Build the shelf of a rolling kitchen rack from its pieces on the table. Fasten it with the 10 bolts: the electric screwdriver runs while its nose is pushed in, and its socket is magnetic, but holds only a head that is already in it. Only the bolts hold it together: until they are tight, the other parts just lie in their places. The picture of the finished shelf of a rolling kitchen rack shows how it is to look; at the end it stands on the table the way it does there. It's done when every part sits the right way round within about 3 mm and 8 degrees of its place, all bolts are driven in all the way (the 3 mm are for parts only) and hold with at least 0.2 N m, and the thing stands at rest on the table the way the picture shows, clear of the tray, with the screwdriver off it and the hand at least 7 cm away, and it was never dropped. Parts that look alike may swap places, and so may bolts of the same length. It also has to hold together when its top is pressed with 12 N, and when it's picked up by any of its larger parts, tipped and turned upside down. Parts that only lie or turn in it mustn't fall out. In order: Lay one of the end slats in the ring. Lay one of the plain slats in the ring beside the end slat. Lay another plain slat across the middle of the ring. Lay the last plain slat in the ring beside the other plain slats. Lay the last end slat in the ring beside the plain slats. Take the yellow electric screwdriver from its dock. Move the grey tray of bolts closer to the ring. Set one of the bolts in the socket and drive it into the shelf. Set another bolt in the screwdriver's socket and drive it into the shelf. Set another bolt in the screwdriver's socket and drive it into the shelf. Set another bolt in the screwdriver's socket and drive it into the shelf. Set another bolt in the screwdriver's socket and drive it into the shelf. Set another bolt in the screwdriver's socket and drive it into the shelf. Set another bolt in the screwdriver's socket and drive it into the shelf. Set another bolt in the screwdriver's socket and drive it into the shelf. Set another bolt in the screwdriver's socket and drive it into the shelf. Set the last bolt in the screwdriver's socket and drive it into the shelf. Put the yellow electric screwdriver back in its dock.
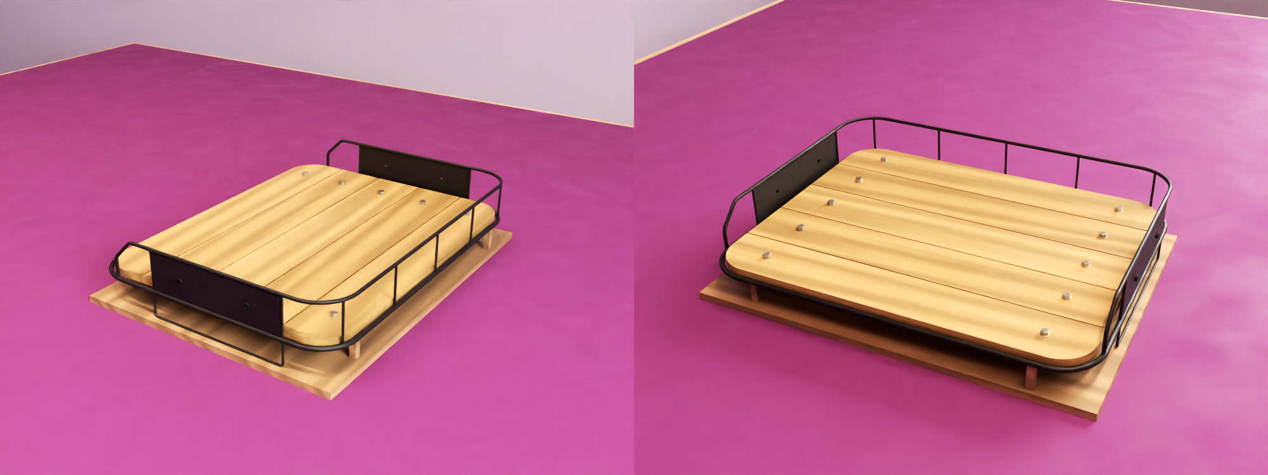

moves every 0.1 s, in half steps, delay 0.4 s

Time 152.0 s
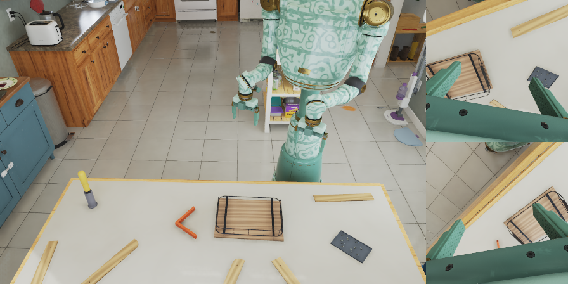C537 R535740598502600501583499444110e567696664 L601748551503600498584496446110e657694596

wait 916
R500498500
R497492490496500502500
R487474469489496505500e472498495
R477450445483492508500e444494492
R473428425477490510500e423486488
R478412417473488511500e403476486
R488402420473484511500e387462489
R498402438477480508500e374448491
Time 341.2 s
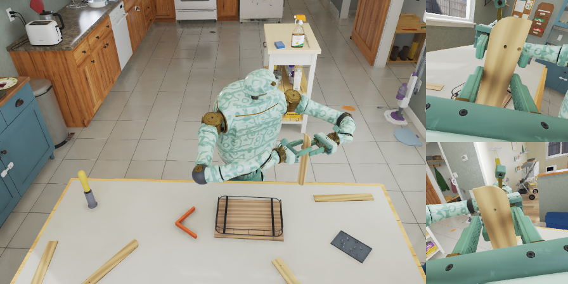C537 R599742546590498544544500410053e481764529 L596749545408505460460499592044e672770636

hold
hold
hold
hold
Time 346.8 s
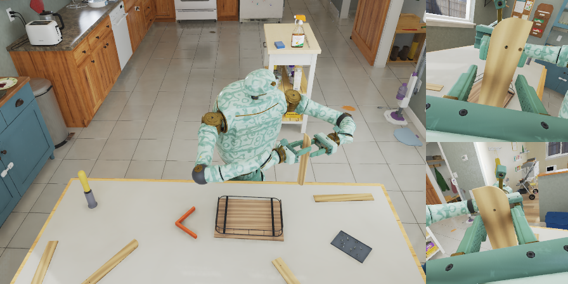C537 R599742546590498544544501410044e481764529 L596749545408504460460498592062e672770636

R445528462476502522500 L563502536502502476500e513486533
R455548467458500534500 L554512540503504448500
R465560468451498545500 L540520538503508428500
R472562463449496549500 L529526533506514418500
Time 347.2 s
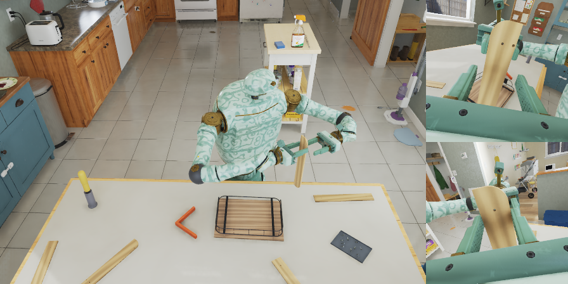C537 R594743543590501544544499410044e478764529 L602748548408506460460499592062e672771639

R474560459449494551500 L521528528509518414500
R474560461449492551500 L519526528509524412500
R472556463449486549500 L519520530506532416500
R469552465451480547500 L517518528506544424500
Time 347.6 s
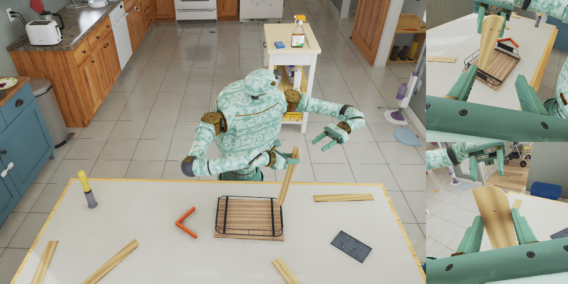C537 R584754535584538538546484413044e470753530 L613753557417543465467512594062e676762644

R471548467453472546500 L518516526503556432500e480432462
R473544469456464542500 L516512522500566444500
R475540473458456538500 L512508519496574457500
R477536474463448532500 L508508517495582469500
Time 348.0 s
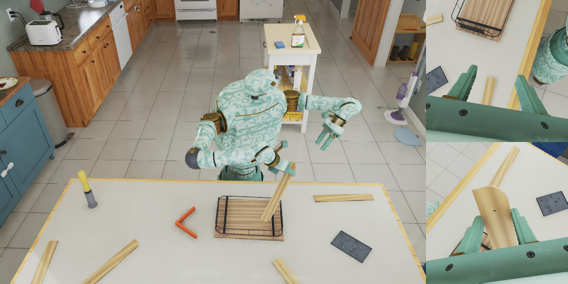C537 R578766526560577521562472427044e476741529 L617760563454587482499520598062e675746636

R480532478469442527500 L505506513494586479500
R484526482476438522500 L503504508493586487500e497504492
R487520487480434516500 L503502508493586491500e500500500
R489516489485432511500 L501502508491586493500e502498504
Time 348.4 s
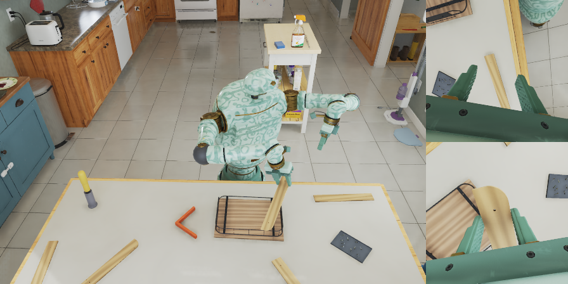C537 R573775520529595505588475459044e485734528 L621763569486599495555512583062e671735629

R491514491489432507500 L501502508491586493500e502498504
R493514491489432505500 L503502508493586493500e502496504
R493514491489430505500 L503504508495588493500e502496504
R493512493491432505500 L501504506495586493500e500498502
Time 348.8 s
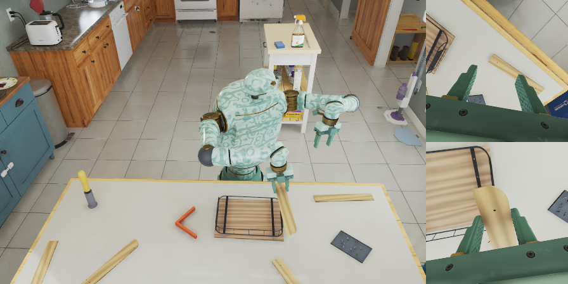C537 R571780516515599498599486510044e490736528 L622764572493600496595508530062e670736627

R495510491491432505500 L501502506493586493500e501492506
R495510491489430505500 L501502508493588493500e501492506
R495512491491432505500 L503502506494588495500e502496504
R493510491491432505500 L501500506494586495500e500496504
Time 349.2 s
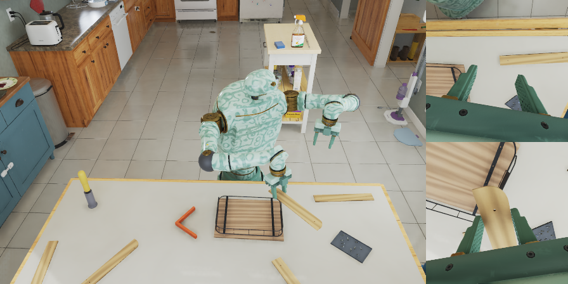C537 R569784515512599498584491554044e490743527 L623765574494600494596504472062e671736628

R493514493491430507500 L501502506495588493500e500496502
R493512493491430507500 L501500508497588494500e500496502
R495516491491430505500 L501504506496588496500e502496504
R493512491491432505500 L501500506496588496500e501494506
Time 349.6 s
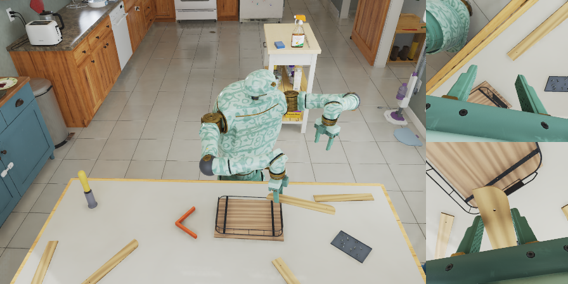C537 R568787514509600497538499592044e490749526 L625766576494600493550497413062e671734629

R491514493493432507500 L501500510496586496500e502498504
R493510493493430505500 L501498510496586496500e502498504
R495514493493430505500 L503502508498588496500e502498504
R497510490493432507500 L501502506498588496500e500494504
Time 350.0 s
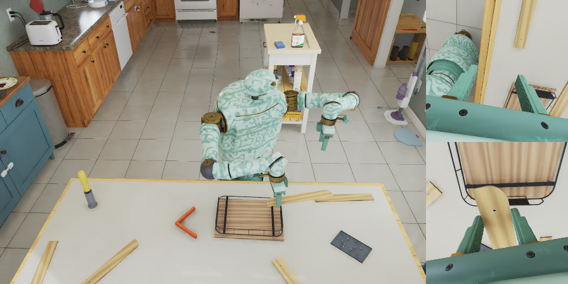C537 R565790513507600495484506599044e491755527 L627767577493600494484493402062e671734630

R497510492493432507500 L499502508498588496500e500496504
R497512494493430505500 L501502508498588496500e500496504
R493512491493430505500 L501502508498588498500e502498504
R493514491495430508500 L501504506500588498500e502500504
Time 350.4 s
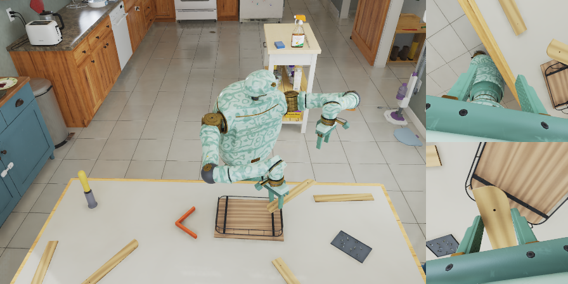C537 R563793511505600493436508576044e492761527 L628767577493600497426493433062e671733631

R493512491495432508500 L504502504500584498500e502496504
R492508495495432508500e502514504 L501498508498580498500e501492506
R493516493495430508500 L501502508500568498500
R493508491495430508500e497502506 L502498504500546498500
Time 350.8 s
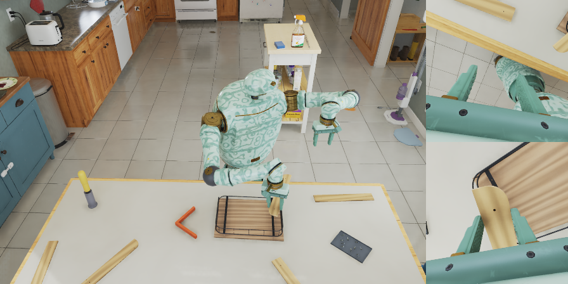C537 R560797508504600491405507531044e493767529 L628768578494600500400494495062e671732632

R492516495497430508500 L500502504500526498500e500500500
R493512491497430508500e498508502
R495514491497432508500
R495510491497432508500e502510504
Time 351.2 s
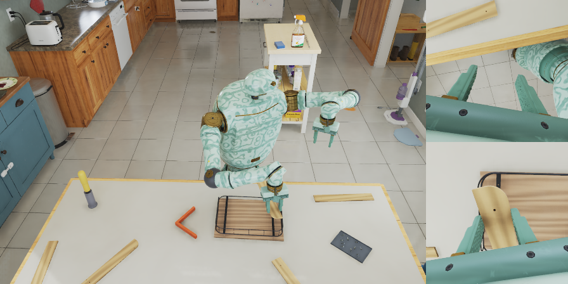C537 R559799505503599490403501477044e494771530 L628768578497600502413496549062e672732633

R495512493497430508500e498504502 L500500502
R495512491497430508500
R493512491497430510500e502510504
R493514491497432510500e498506502
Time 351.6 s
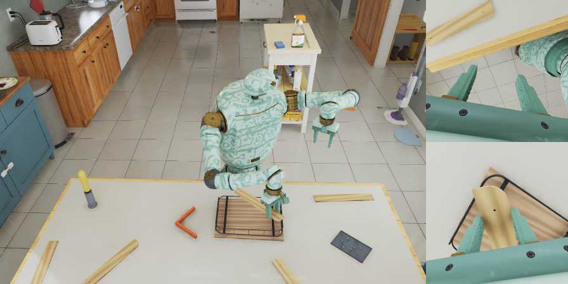C537 R557802502503599489428494431044e494773531 L628768578498600502417497555062e672732633

R495516493499446508500
R496520498500468504500
R498516500500484502500
hold
